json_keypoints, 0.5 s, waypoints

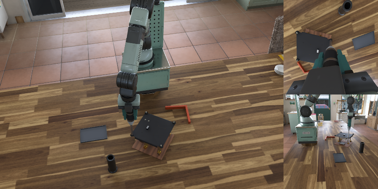R 435 -155 255, 0 0 -100, -22 -98 0, 38. Camera 1272 -223 1213, -71 11 -70, 18 98 -3
{"arm": {"points": [434.9, -155.2, 375.2, 441.7, -127.0, 255.3, 429.2, -183.1, 255.2]}}

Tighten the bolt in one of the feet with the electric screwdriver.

{"arm": {"points": [434.1, -154.9, 370.1, 436.8, -145.1, 250.1, 432.4, -164.6, 250.1]}}
